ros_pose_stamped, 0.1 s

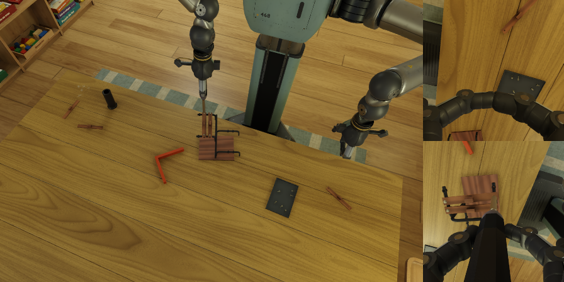R 426 -186 330, 2 0 -100, -94 -34 -2, 21, tips 0 -22 144, 23 78 145, 0 17 145, -23 78 145. L 454 344 264, 0 0 -100, 99 17 0, 0, tips 0 7 128, 23 -81 144, 0 -4 130, -23 -80 144. Base. Camera 1105 111 1143, -50 -19 -85, -36 93 0
right_pose: {position: {x: 0.4265, y: -0.1857, z: 0.3299}, orientation: {x: -0.820, y: 0.573, z: -0.010, w: 0.006}}
right_gripper: {position: 0.0213}
right_thumb: {thumb_x: 0.0000, thumb_y: -0.0219, thumb_z: 0.1443}
right_index: {index_x: 0.0230, index_y: 0.0778, index_z: 0.1454}
right_middle: {middle_x: 0.0000, middle_y: 0.0171, middle_z: 0.1454}
right_ring: {ring_x: -0.0230, ring_y: 0.0776, ring_z: 0.1449}
left_pose: {position: {x: 0.4538, y: 0.3443, z: 0.2640}, orientation: {x: -0.644, y: -0.765, z: 0.000, w: 0.002}}
left_gripper: {position: 0.0000}
left_thumb: {thumb_x: 0.0000, thumb_y: 0.0071, thumb_z: 0.1276}
left_index: {index_x: 0.0230, index_y: -0.0805, index_z: 0.1439}
left_middle: {middle_x: 0.0000, middle_y: -0.0043, middle_z: 0.1298}
left_ring: {ring_x: -0.0230, ring_y: -0.0803, ring_z: 0.1436}
base: {forward: 0.0000, left: 0.0000, turn_left: 0.000}

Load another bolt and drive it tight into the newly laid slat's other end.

right_pose: {position: {x: 0.4258, y: -0.1858, z: 0.3299}, orientation: {x: -0.820, y: 0.573, z: -0.011, w: 0.006}}
right_gripper: {position: 0.0065}
right_thumb: {thumb_x: 0.0000, thumb_y: -0.0029, thumb_z: 0.1371}
right_index: {index_x: 0.0230, index_y: 0.0785, index_z: 0.1447}
right_middle: {middle_x: 0.0000, middle_y: -0.0120, middle_z: 0.1304}
right_ring: {ring_x: -0.0230, ring_y: 0.0776, ring_z: 0.1446}
left_pose: {position: {x: 0.4538, y: 0.3444, z: 0.2640}, orientation: {x: -0.644, y: -0.765, z: 0.000, w: 0.002}}
left_thumb: {thumb_x: 0.0000, thumb_y: 0.0056, thumb_z: 0.1267}
left_index: {index_x: 0.0230, index_y: -0.0806, index_z: 0.1440}
left_middle: {middle_x: 0.0000, middle_y: -0.0007, middle_z: 0.1272}
left_ring: {ring_x: -0.0230, ring_y: -0.0809, ring_z: 0.1435}
base: {forward: 0.0001, left: -0.0001, turn_left: 0.000}
